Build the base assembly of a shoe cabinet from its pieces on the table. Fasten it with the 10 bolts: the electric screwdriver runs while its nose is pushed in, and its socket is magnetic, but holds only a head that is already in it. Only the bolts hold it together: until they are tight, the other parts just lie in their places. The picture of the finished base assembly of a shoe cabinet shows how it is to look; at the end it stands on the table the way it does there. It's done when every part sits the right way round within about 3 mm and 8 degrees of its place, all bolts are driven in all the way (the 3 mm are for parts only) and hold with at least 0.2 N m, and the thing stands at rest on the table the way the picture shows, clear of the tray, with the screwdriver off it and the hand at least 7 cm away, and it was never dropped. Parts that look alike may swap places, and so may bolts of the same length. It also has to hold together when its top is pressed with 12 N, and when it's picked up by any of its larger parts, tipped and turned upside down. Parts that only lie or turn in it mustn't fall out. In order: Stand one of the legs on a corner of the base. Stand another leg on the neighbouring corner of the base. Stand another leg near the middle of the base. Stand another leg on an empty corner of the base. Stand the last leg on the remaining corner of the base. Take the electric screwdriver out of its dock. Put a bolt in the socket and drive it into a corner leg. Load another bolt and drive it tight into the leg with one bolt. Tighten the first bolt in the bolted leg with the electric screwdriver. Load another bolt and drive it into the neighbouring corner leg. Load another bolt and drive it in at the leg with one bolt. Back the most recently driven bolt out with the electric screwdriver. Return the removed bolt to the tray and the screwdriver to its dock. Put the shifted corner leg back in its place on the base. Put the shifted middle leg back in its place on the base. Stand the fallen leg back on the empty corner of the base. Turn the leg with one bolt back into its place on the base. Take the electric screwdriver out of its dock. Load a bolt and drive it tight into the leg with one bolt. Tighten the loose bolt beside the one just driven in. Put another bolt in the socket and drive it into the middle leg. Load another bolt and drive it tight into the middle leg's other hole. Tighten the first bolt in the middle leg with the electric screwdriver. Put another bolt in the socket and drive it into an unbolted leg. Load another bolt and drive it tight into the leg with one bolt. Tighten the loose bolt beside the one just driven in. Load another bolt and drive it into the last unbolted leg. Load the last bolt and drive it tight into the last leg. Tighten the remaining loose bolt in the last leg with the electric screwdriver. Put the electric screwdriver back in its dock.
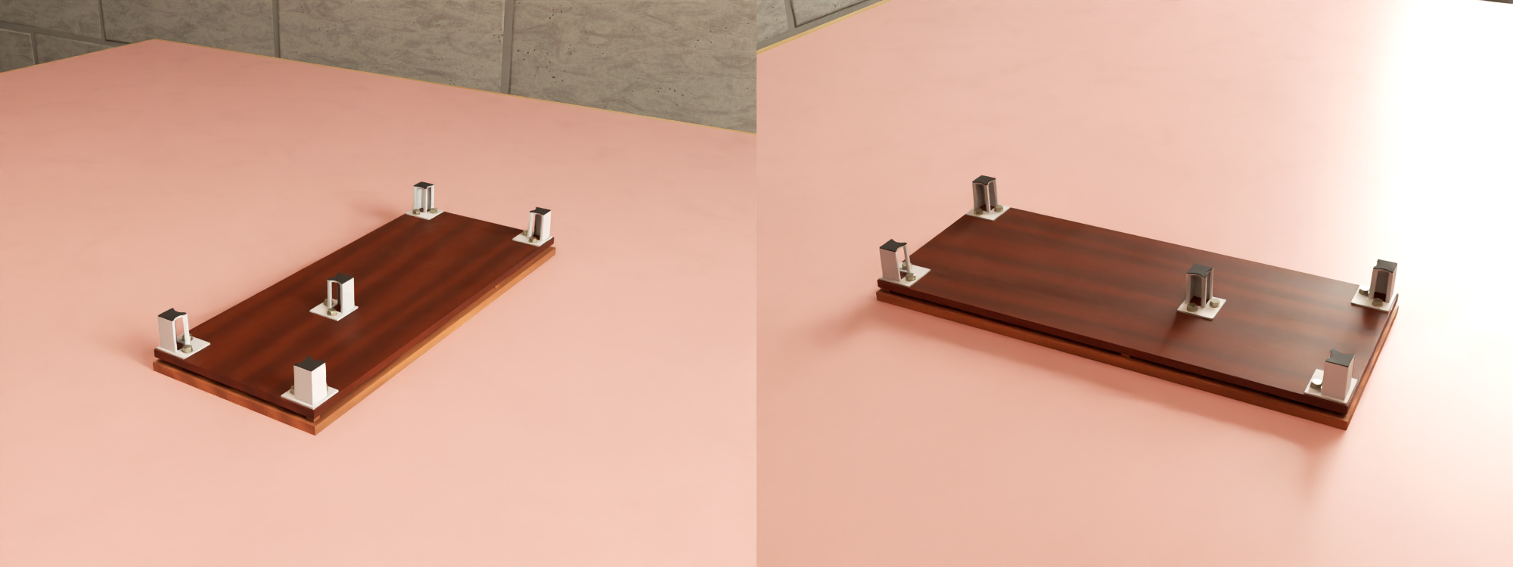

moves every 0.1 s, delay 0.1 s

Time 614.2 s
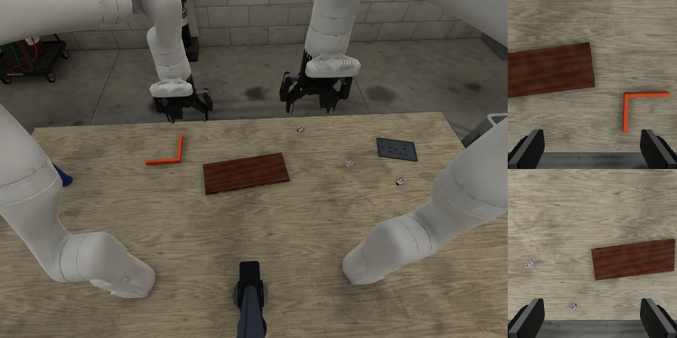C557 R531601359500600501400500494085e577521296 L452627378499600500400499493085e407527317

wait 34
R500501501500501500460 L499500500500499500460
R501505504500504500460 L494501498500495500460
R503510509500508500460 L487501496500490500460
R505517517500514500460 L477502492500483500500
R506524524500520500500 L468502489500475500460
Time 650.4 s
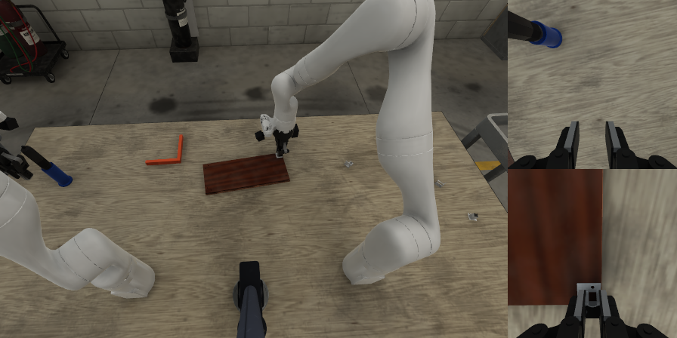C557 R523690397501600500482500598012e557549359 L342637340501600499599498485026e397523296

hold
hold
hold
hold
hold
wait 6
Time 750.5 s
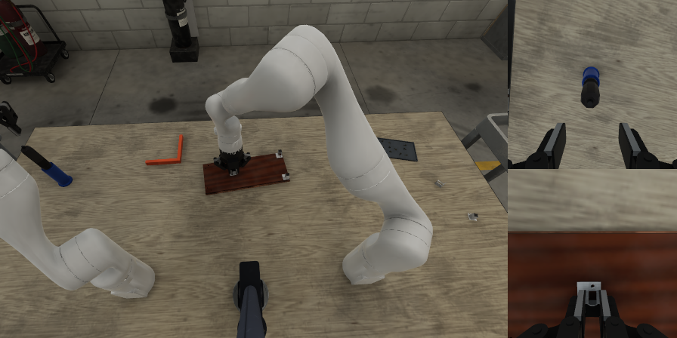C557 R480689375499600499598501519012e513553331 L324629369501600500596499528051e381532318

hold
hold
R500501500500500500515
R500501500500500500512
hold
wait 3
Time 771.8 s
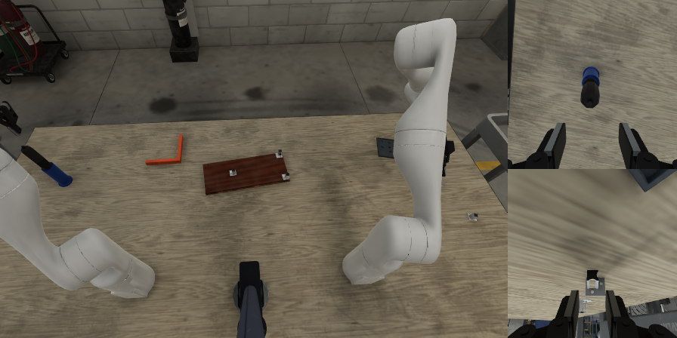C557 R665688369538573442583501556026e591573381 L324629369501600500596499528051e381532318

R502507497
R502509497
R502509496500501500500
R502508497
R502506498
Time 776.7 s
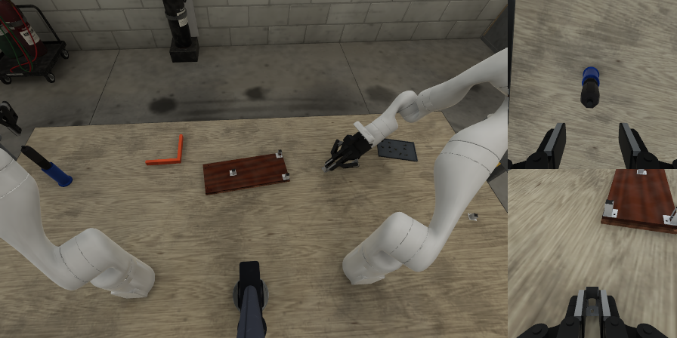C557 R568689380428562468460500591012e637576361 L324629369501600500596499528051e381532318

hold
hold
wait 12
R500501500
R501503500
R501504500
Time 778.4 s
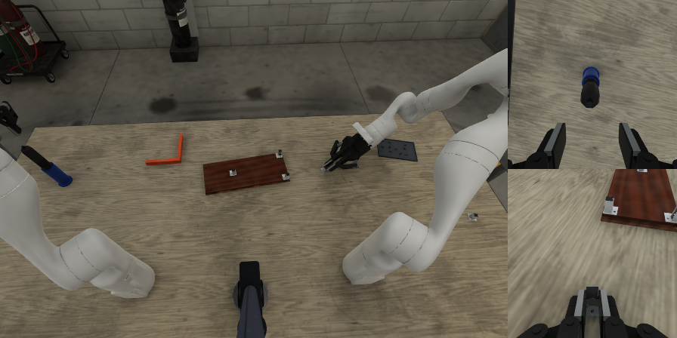C557 R568691380428562468459500591012e637577362 L324629369501600500596499528051e381532318

R501504500
R500504500
R500504500
R500500500
hold
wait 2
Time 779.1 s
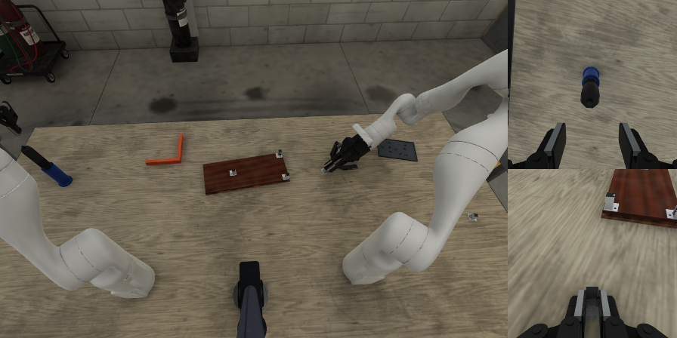C557 R568692380428562468459500591012e638578362 L324629369501600500596499528051e381532318

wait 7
R500500500500500500522
hold
hold
hold
hold
hold
R500500500499501499500
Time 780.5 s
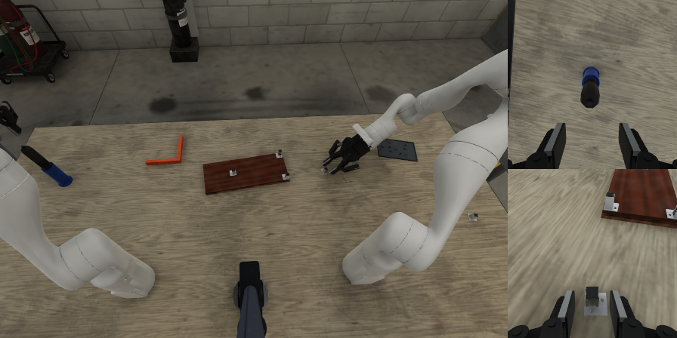C557 R568692380428562468459500591034e638578362 L324629369501600500596499528051e381532318

R500500500498502496500
R499500500496506492500
R499500500493510488500
R499500499491514484500
R498500500491517480500
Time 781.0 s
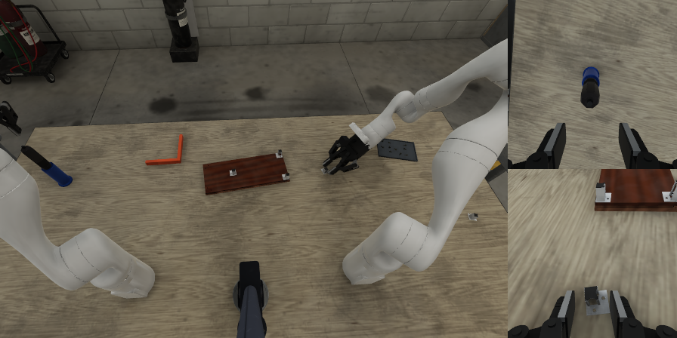C557 R568692380435570471474515595034e629569362 L324629369501600500596499528051e381532318

R499500499491519479500
R499499499492520479500
R500500499493521480500e451468495
R500500499494521481500
R501500499495521483500
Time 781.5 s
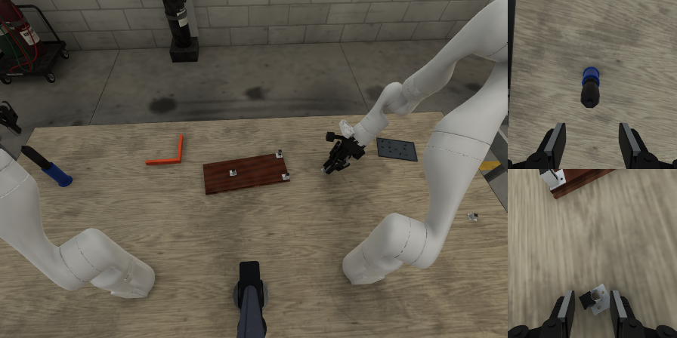C557 R567692380453586479514531594034e611555360 L324629369501600500596499528051e381532318

R500499499496520484500
R498499499497519484500
R498499500498519484500
R498499500499520485500
R498499500500519487500
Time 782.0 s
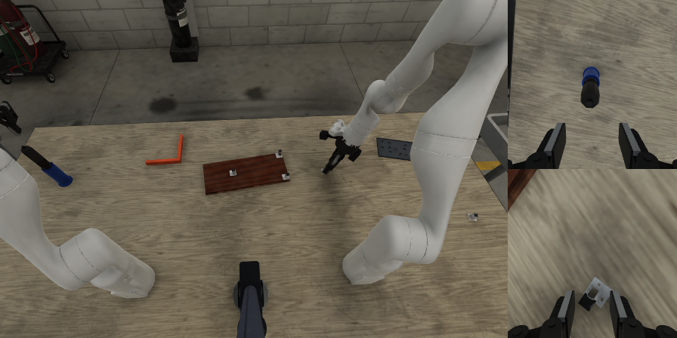C557 R567692379473595487556527579034e589545356 L324629369501600500596499528051e381532318

R499499499501519487500
R499499499502519488500
R498499499502518488500
R499499500502516489500
R499499500503514491500
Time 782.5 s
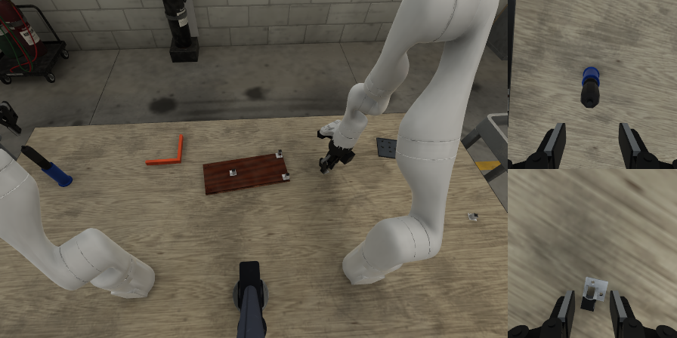C557 R567692379491599496584510554034e569540351 L324629369501600500596499528051e381532318

R499500500502511493500
R499500500501507495500
R500501500501503497500
R500500499501501499500
hold
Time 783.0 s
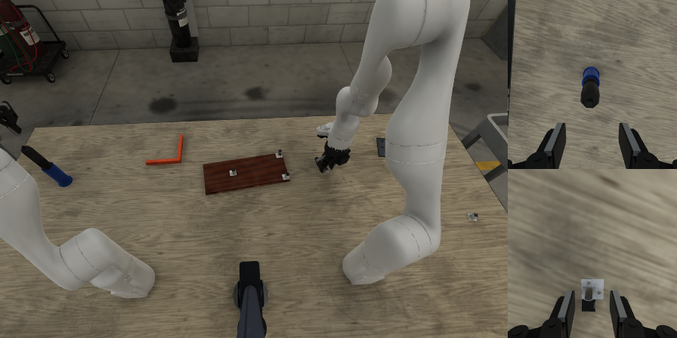C557 R567692379500600500591500541034e557540347 L324629369501600500596499528051e381532318

hold
hold
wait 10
R499503500
R499506501500500500466
R499506500
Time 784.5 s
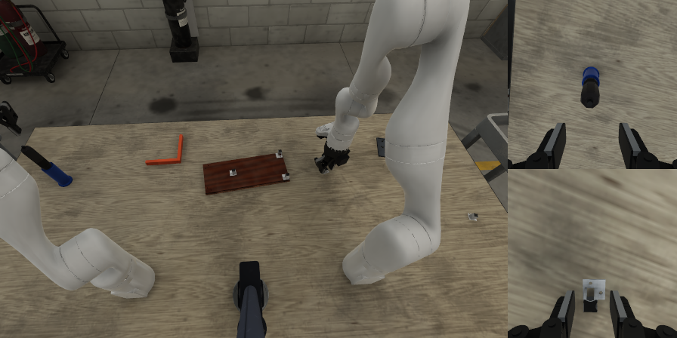C557 R566693379500600500591501541034e557540348 L324629369501600500596499528051e381532318

hold
hold
hold
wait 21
R500498500
R500494500e495498494
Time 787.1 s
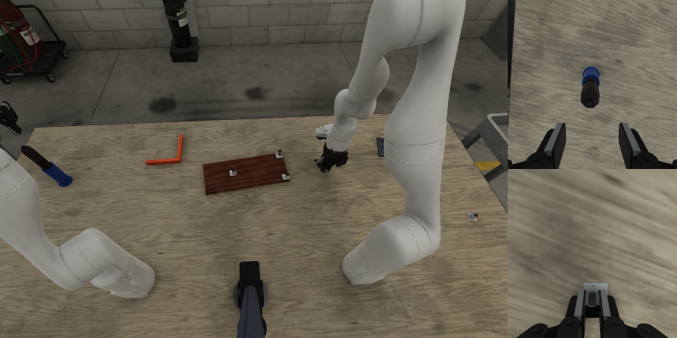C557 R566693379500600500591500541012e557541349 L324629369501600500596499528051e381532318

R500487501
R499482501
R494479499
R488478496499501500500
R477480495499502500500
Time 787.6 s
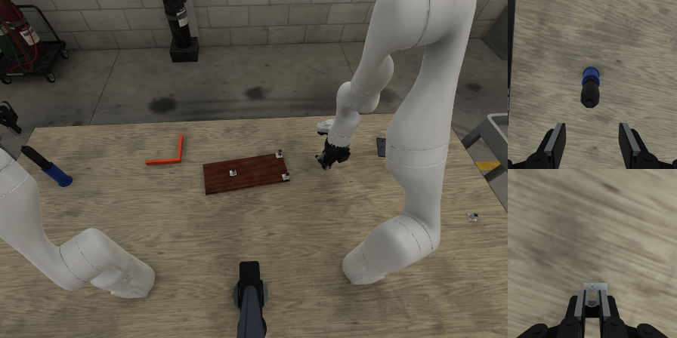C557 R565686379499600500591501541012e555537342 L324629369501600500596499528051e381532318

R467484494499502499500
R456488492500502499500
R449490491500503500500
R446492489500503500500
R447492488500503500500
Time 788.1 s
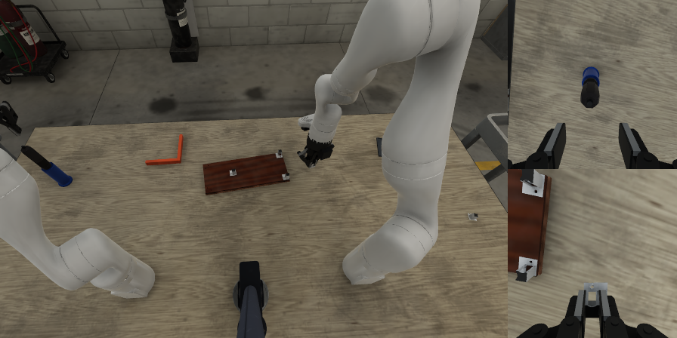C557 R546678375500600499593501537012e546533329 L324629369501600500596499528051e381532318

R446493488500503500500
R445494490500503500500e473506483
R445496491499503500500
R447498490500503500500
R448501489500503501500
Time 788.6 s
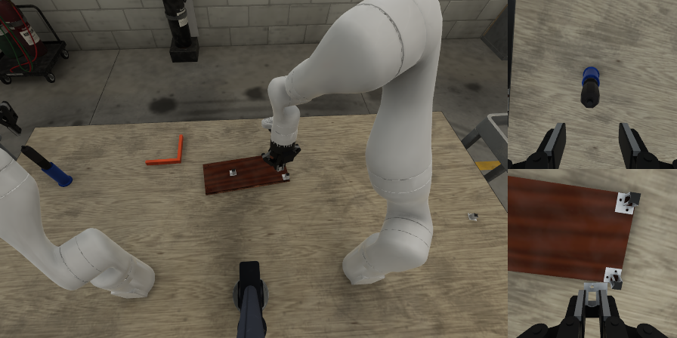C557 R514674370500600499595500531012e530536318 L324629369501600500596499528051e381532318

R448504489500503501500
R448506489500503500500e470515489
R447508486500503500500
R447509486500503500500
R447509488500503501500
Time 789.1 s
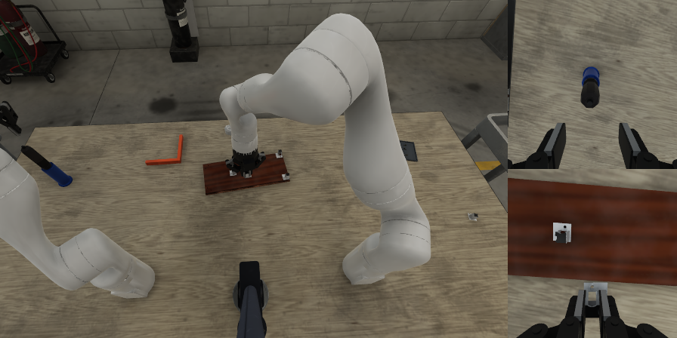C557 R489676364500600499597500526012e517543313 L324629369501600500596499528051e381532318

R449509489500503501500
R451509490500503501500
R459510492500502500500e476522493
R468511494500502500500
R480510497
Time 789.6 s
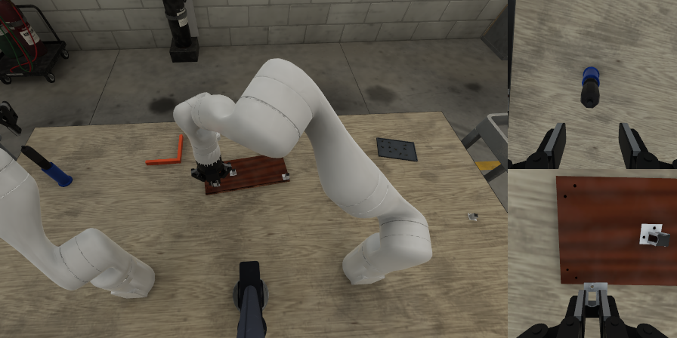C557 R462682358500600499598500520012e501556309 L324629369501600500596499528051e381532318

R489507499
R497504500
R499501501
hold
hold
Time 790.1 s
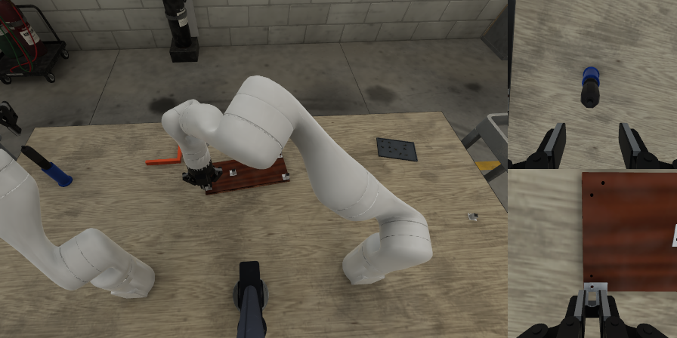C557 R457684357500600499598500519012e499558309 L324629369501600500596499528051e381532318

hold
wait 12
R500502500
R500504501
R500508501
R499510501
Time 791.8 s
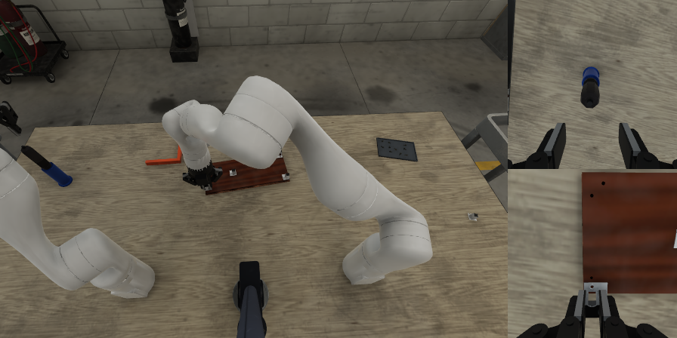C557 R457686358500600499598500519012e499559310 L324629369501600500596499528051e381532318

R500509500
R500506501
hold
hold
hold
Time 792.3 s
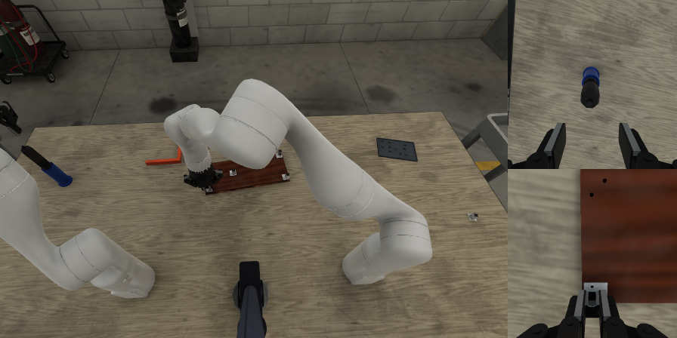C557 R457689358500600499598500519012e497560311 L324629369501600500596499528051e381532318

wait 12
R500501500
hold
R500502500
R499502500
hold
R500501500
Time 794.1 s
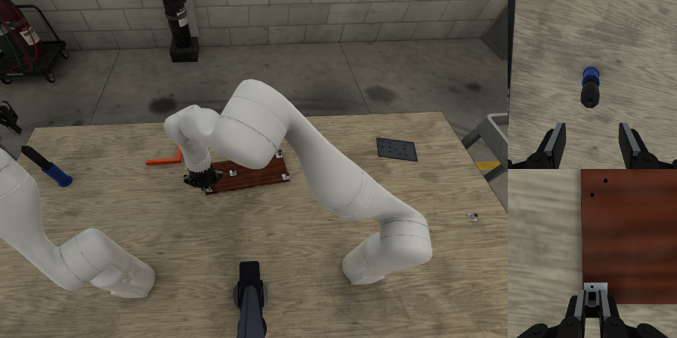C557 R457689358500600499598500519012e497561311 L324629369501600500596499528051e381532318

hold
hold
R501501500500500500514
R501501500500500500512
hold
R500501500
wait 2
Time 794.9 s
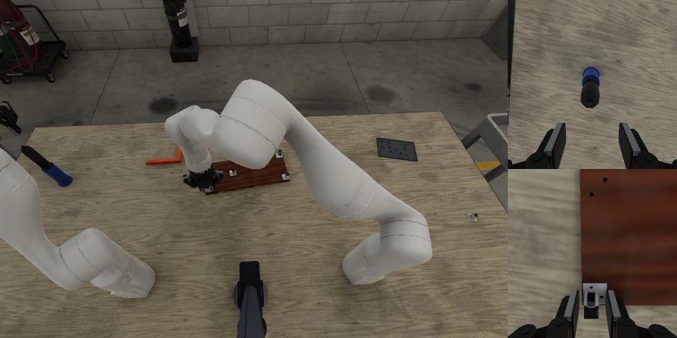C557 R457690358500600499598500519026e497561311 L324629369501600500596499528051e381532318

hold
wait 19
R500500500500500500476
hold
hold
hold
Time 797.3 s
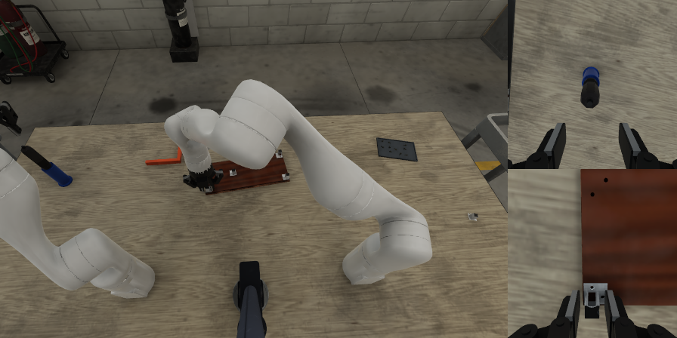C557 R457690358500600499598500519022e497561311 L324629369501600500596499528051e381532318

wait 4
R500499500
hold
hold
hold
R500501500500500500514
R500501500500500500512
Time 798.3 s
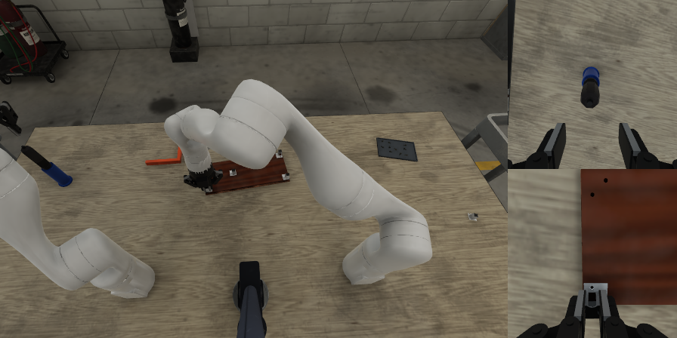C557 R457689358500600499598500519012e497561311 L324629369501600500596499528051e381532318

hold
hold
hold
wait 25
R500499499
R500496499
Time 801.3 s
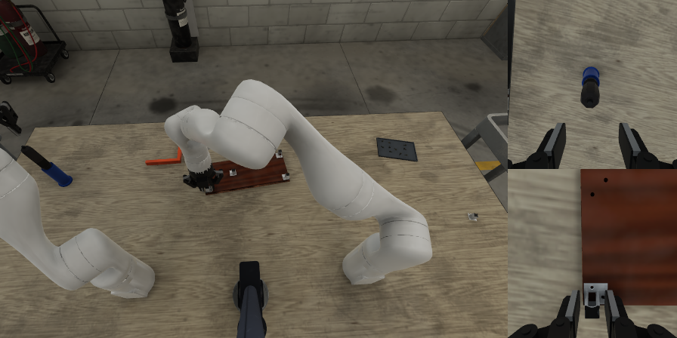C557 R457690358500600499598500519024e497561311 L324629369501600500596499528051e381532318

R501490499
R501484500
R506482501500501500505
R515483501
R527486503500502500500
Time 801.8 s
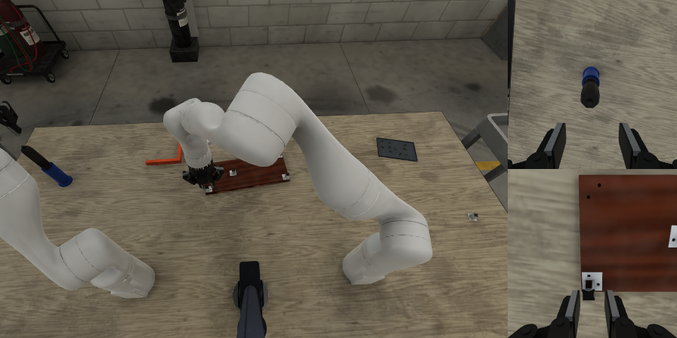C557 R459683358500600500598500519024e500557310 L324629369501600500596499528051e381532318

R537490504500502500500e519480499
R547494505500503500497
R552497504500503500500
R555498506500504500500
R556500504499503500500
